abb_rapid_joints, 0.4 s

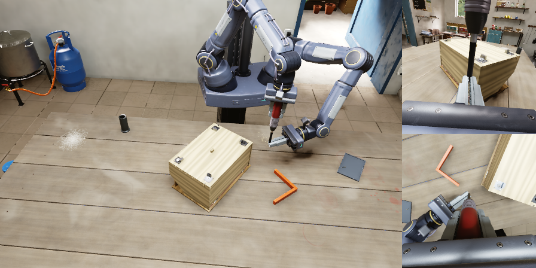R joints -55 45 -42 86 11 66 40, 470 -20 322, -1 0 -100, -42 -91 0, 31. L joints 20 68 12 97 67 54 19, 469 -9 157, 8 -98 -17, -100 -9 0, 2. Torso joints 590. Base. Camera 1309 -475 1033, -73 14 -67, 18 98 1
T_ROB_R: MoveAbsJ [-55.3,44.8,-42.0,85.7,10.7,66.4,40.3], vmax, fine, tool0;
T_ROB_R: g_MoveTo 31.3;
T_ROB_L: MoveAbsJ [20.0,68.5,12.3,97.2,67.3,53.7,18.9], vmax, fine, tool0;
T_ROB_L: g_MoveTo 2.1;
Set_torso [590.0];
Set_base [0.0,0.0,0.0];

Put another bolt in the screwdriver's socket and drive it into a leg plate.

T_ROB_R: MoveAbsJ [-55.4,44.6,-42.1,85.7,10.7,66.6,40.4], vmax, fine, tool0;
T_ROB_R: g_MoveTo 21.6;
T_ROB_L: MoveAbsJ [20.1,68.4,12.5,97.2,67.4,54.0,18.7], vmax, fine, tool0;
T_ROB_L: g_MoveTo 0.0;
